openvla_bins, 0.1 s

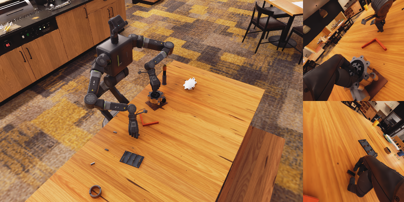R -117 268 1760, 2 74 68, 13 67 -73, 10, tips 17 29 106, 18 65 108, 6 43 74, -10 40 66, -21 39 60. L 22 -81 1948, 6 81 59, -39 -52 75, 0, tips 16 -37 124, 16 -55 125, 7 -45 64, -10 -42 57, -21 -41 52. Base. Camera 1383, -2 -74 -67

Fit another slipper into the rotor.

128 128 128 128 128 128 28 128 128 128 128 128 128 128 128 128 128 128 128 128 128 128 128 128 128 128 128 128 0 128 128 128 128 128 128 128 128 128 128 128 128 128 128 128 128 128 128
